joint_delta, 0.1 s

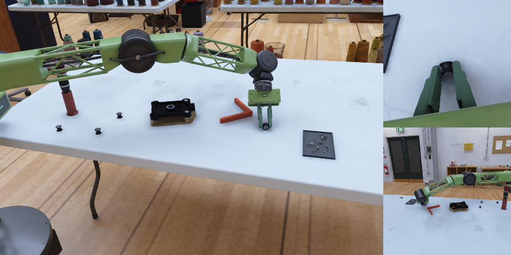R joints -10 82 27 136 -86 -67, 1170 33 7, -4 -72 -69, -100 6 0, 21. Torso joints 616. Base. Camera 946 -993 653, -3 85 -52, 100 0 -7

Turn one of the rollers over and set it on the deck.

R500497504500501500490 B500500500
